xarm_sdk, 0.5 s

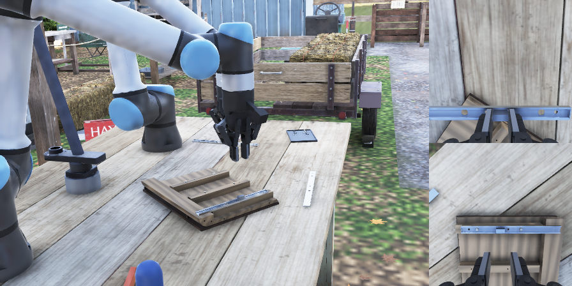R 497 -52 166, 0 0 -100, -61 -79 0, 23. L 394 215 124, 0 1 -100, 100 -4 0, 17. Camera 804 -1100 524, -32 90 -30, 95 32 -5
right.set_servo_cartesian([497.1, -52.5, 166.2, 179.8, 0.1, -37.5])
right.set_gripper_position(229)
left.set_servo_cartesian([393.6, 215.5, 123.5, -180.0, -0.3, 87.7])
left.set_gripper_position(168)

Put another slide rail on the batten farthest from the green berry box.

right.set_servo_cartesian([497.1, -52.4, 166.1, 179.9, 0.1, -37.5])
left.set_servo_cartesian([360.5, 109.6, 112.2, -179.7, 0.3, 126.2])
left.set_gripper_position(0)
